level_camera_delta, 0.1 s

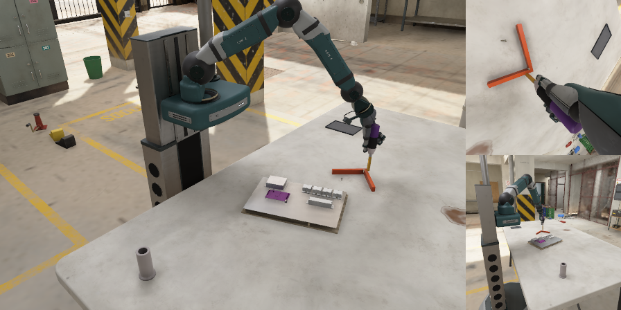R 528 666 1263, 63 51 -58, 14 66 74, 0, tips 72 92 79, 22 54 87, 5 45 74. Base. Camera 815, -2 48 88, 100 4 0

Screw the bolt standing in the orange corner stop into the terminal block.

R499493503500500500500t492504501i500498495m500502495 B500500500
